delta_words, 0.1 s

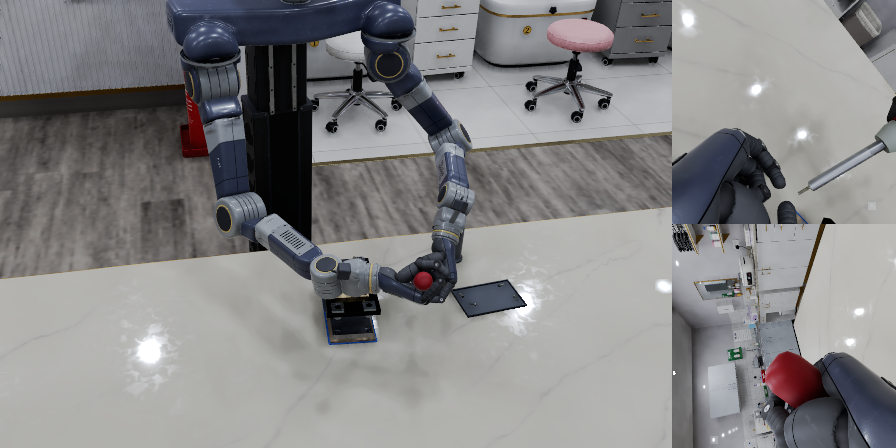R 232 883 1153, 81 -51 29, 56 51 -66, 0, tips 35 63 103, 20 36 71, 5 36 68, -9 32 63, -22 31 60. L 191 1047 1264, -80 35 -49, -60 -54 59, 5, tips 18 -32 106, 18 -62 108, 6 -43 74, -10 -40 66, -21 -39 60. Base. Camera 1149, 1 57 82, 100 -2 0

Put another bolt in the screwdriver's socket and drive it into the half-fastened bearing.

R left 17 up 12 away 11 tipnear 5 ccw 5 tipright 2t499502499i502510484m501509488r499511491l501509488 L right 1 down 2 away 4 tipnear 1 cw 2 tipright 2t500500500i500500500m500500500r500500500l500500499 B500500500
